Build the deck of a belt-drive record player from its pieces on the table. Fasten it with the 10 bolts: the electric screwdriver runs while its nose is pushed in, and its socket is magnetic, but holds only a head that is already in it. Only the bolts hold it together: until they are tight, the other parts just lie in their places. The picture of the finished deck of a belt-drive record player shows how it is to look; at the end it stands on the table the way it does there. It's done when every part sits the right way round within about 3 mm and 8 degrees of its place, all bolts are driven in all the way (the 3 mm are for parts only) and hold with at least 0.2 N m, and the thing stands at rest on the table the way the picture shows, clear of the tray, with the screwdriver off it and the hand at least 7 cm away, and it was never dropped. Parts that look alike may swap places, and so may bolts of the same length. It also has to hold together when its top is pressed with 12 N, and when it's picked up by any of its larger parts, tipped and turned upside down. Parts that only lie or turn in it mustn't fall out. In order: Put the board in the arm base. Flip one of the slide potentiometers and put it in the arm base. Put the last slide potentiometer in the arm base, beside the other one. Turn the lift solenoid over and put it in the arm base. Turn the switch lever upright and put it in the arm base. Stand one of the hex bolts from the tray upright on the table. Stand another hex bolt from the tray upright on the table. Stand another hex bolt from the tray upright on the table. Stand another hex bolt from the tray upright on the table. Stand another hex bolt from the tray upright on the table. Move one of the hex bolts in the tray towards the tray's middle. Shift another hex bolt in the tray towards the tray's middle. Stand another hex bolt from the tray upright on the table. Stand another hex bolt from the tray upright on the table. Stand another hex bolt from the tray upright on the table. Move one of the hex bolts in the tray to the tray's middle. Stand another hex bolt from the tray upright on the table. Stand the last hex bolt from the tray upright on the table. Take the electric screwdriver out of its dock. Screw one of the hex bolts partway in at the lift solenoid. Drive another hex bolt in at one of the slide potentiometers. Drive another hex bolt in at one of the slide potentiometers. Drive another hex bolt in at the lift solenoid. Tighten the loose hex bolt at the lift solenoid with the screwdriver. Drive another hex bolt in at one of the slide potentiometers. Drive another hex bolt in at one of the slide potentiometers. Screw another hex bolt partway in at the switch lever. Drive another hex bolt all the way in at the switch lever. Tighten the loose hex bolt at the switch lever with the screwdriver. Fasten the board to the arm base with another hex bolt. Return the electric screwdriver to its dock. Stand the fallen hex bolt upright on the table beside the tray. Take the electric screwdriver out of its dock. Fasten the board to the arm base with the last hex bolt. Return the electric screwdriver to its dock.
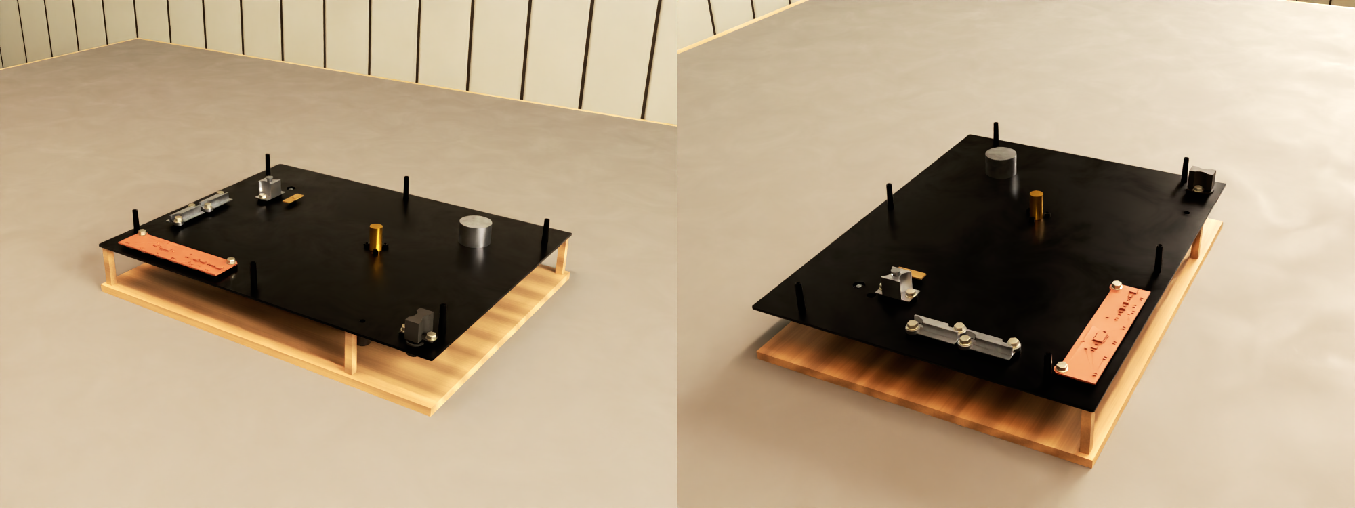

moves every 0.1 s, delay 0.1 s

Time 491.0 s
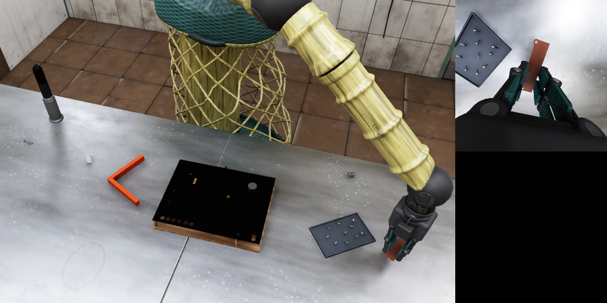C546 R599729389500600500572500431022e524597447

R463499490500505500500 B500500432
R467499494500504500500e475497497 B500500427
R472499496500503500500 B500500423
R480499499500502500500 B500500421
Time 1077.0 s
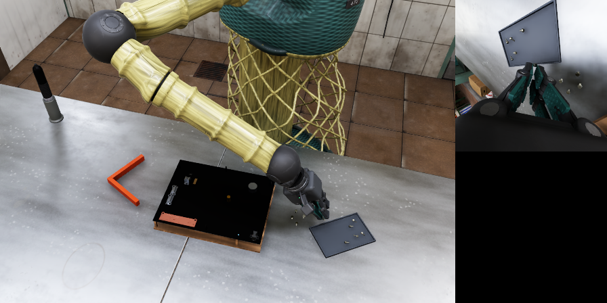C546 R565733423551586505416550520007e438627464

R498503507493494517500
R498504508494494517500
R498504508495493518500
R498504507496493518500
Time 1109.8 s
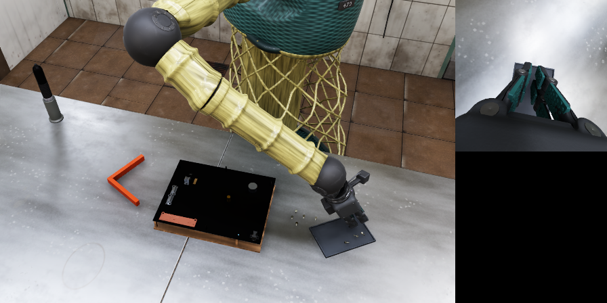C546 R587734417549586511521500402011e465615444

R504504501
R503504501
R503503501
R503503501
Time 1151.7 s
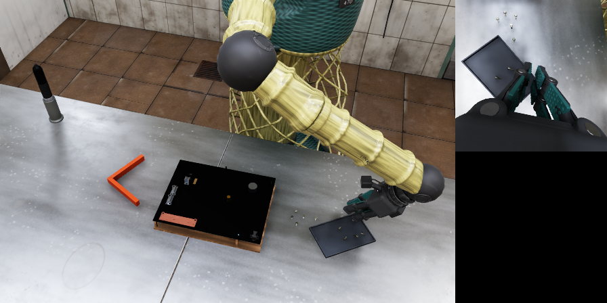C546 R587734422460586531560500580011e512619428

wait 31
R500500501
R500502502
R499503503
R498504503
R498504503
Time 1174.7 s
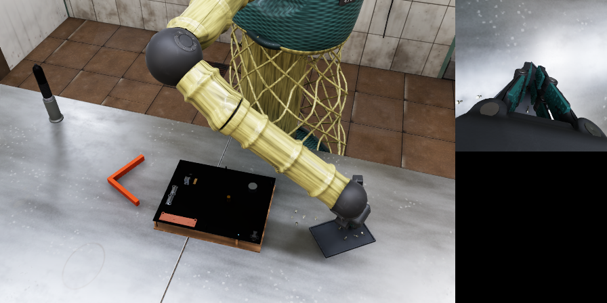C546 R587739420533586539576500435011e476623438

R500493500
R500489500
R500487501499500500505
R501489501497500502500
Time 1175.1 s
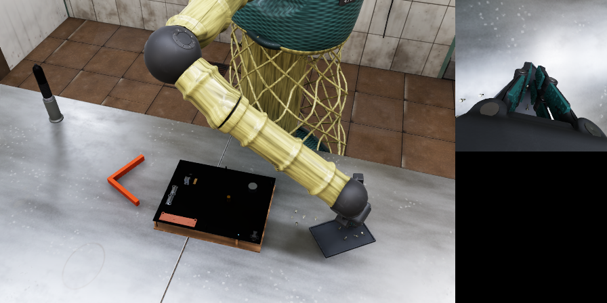C546 R587736419533586539576500435011e475621438

R501493501495500505500
R501496501491500509500
R501497501488500511504
R500497500486500512500e520473495
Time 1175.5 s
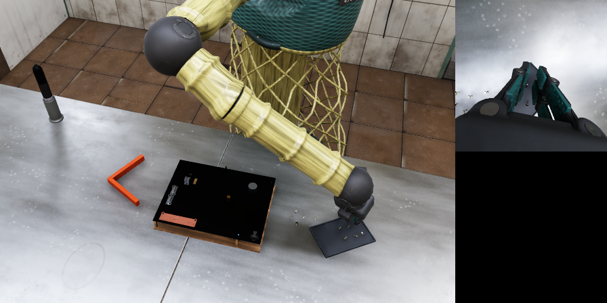C546 R587733420527591532576500435016e477615437

R500497500485499512503
R501498500485499513500
R501498500485500513504e534473493
R502498501485500513500
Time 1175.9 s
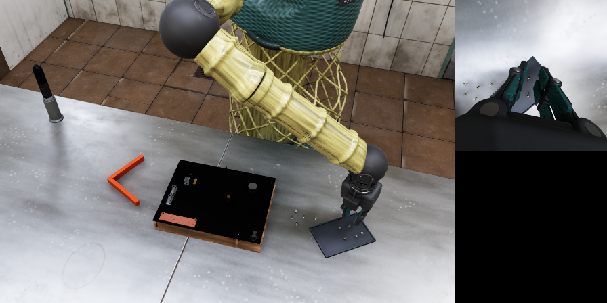C546 R587733420510599512576500435023e487603435

R501499501485500513504
R500500501485500513500e540482496
R500499500485500513504
R500499501485500513500
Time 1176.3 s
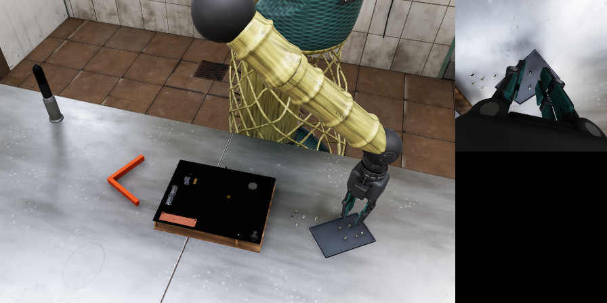C546 R587732420492599490576500435030e503594433

R501499501485500513504e546490496
R501500501486500513500
R500500500485500513504
R500501501485500513500
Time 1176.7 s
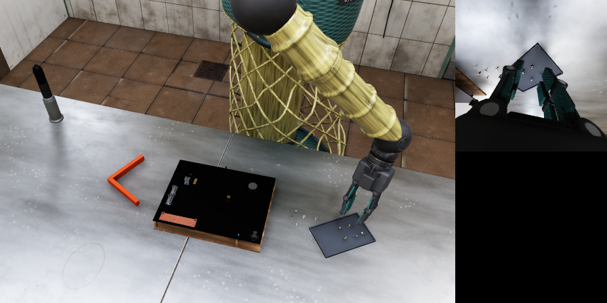C546 R587732419474592470576500435038e521590431

R501500501485500513500e550503501
R502500501485500513500
R501501500485500513500
R501501501485500513500e550512505
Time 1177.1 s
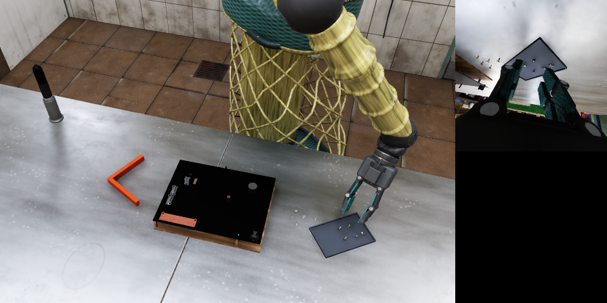C546 R587732419459577451576500435042e542590432

R501501502485500513500
R500501501486500512500
R501502501487500512500
R501502501489500510500e533518507
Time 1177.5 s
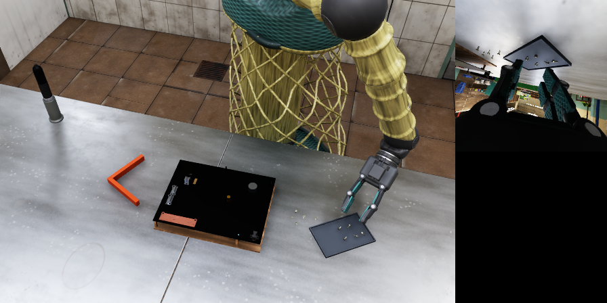C546 R587732419447556437576500435042e562595434

R501502502492500507500
R500502501494501505500
R500502502496500504500
R500502502
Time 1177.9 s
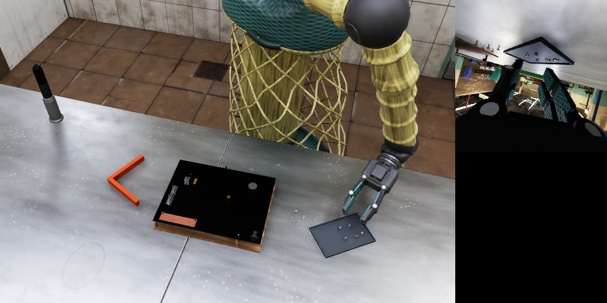C546 R587733420441541431576500435042e573601437

R501501500499500501500
R500500500
hold
hold
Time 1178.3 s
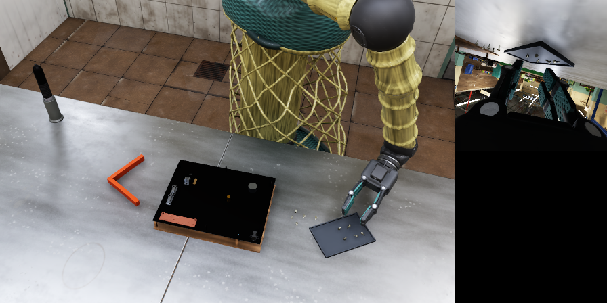C546 R587734420440538430576500435042e576603438

hold
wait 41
R500500500500500500472
R499501499498499501500
R498503498497498502500
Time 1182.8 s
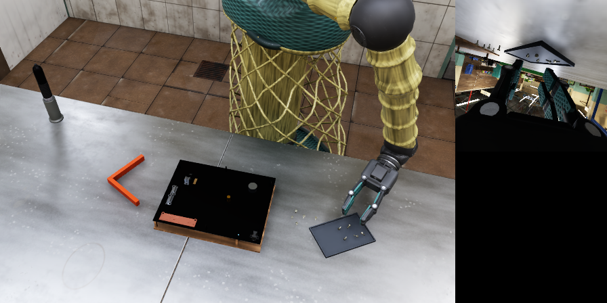C546 R587734420440539430576500435040e576603438

R498504498496498503500
R498504498496498503500
R498505499496498503500
R499504499497498502500
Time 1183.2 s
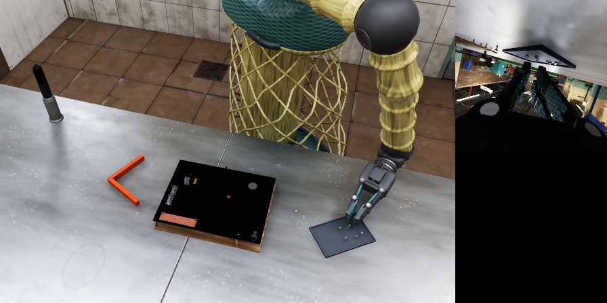C546 R586735419441533426578500437014e579606438

R499504499498498502500e502508500
R499504499
R499504499
R500502499
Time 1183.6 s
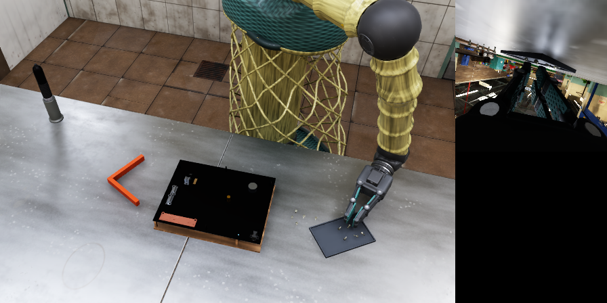C546 R586737418442529424579500439014e581609439

R500503500
R500503500
R500502500
R500502500
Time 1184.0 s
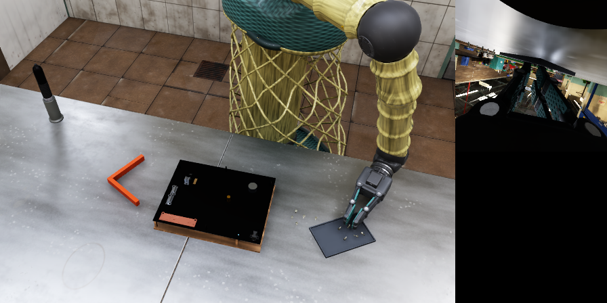C546 R586739418442529424579500439014e581610439

R500502501
hold
R500500500
hold
hold
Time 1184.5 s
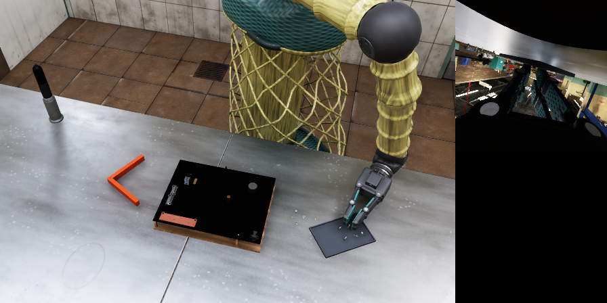C546 R586739418442528424579500439014e582611439

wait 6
R501499501
R501499502500501500500
R501499502500501500494
hold
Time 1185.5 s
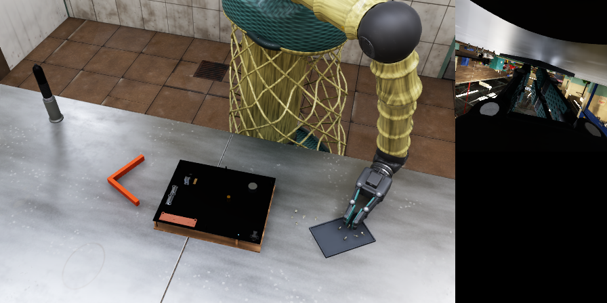C546 R586739418441529424579500439014e582610439

R500499500
hold
hold
hold
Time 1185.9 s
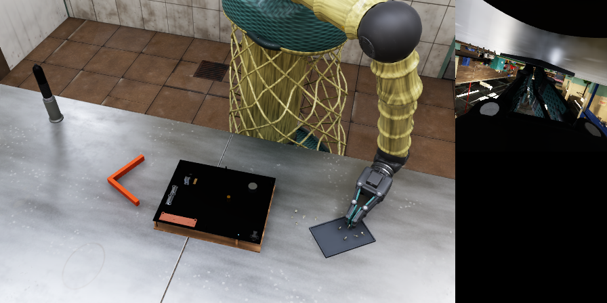C546 R586739418441529424579500439006e582610439

hold
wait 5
R500500500500500500504
hold
hold
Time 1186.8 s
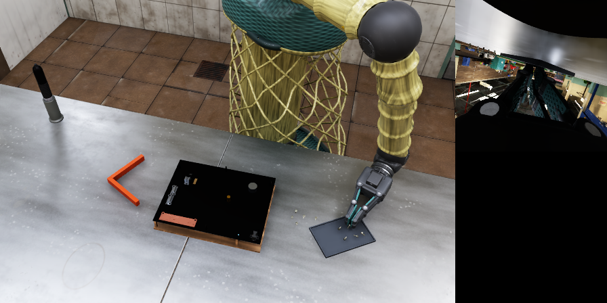C546 R586739418441529424579500439006e582610439

R499500500
R499500499
hold
hold
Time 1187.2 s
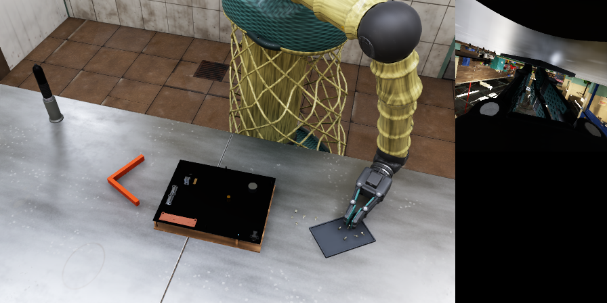C546 R586739418441529424579500439010e581610439

R500500500500500500503
hold
R500500500500500500494
hold
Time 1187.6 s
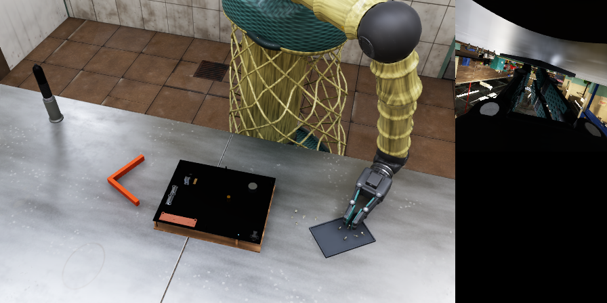C546 R586739418441529424579500438013e581610439

hold
hold
R500499501
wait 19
R500499500
R500497500
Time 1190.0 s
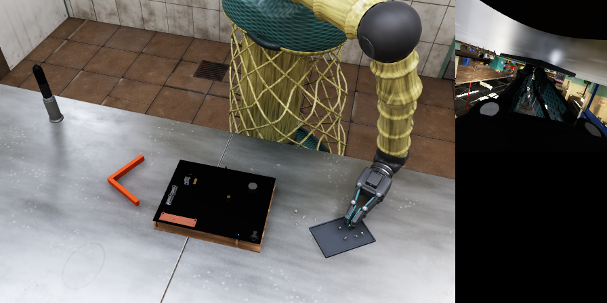C546 R585739418441529424579500438007e581610439

R500494500
R501490500
R500487499500500499500
R497484499502500498500e487481497
